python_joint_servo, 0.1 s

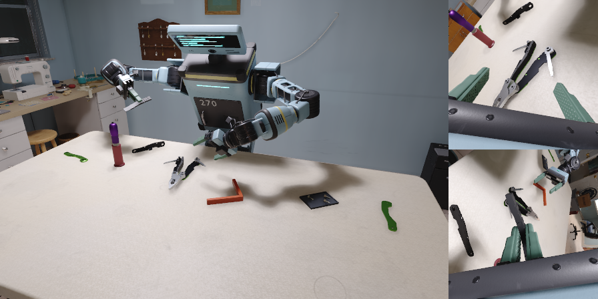R joints 144 94 -100 127 -45 59 58, 398 -280 258, 23 80 -56, 41 44 80, 10. L joints 118 45 -99 88 -33 59 -136, 528 109 120, -20 -83 -53, -50 55 -67, 107. Torso joints 343. Base. Camera 1523 535 601, -86 -30 -40, -33 94 0
right.servo_j([2.510, 1.646, -1.740, 2.212, -0.781, 1.034, 1.012])
right.gripper.move(0.010)
left.servo_j([2.053, 0.784, -1.724, 1.535, -0.570, 1.022, -2.379])
left.gripper.move(0.107)
torso.move(0.343)
base.move(0.000, 0.000, 0.000)

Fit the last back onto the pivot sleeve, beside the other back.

right.servo_j([2.453, 1.537, -1.777, 2.224, -0.624, 0.840, 0.855])
right.gripper.move(0.000)
left.servo_j([2.038, 0.805, -1.706, 1.551, -0.567, 1.011, -2.412])
left.gripper.move(0.094)
torso.move(0.352)
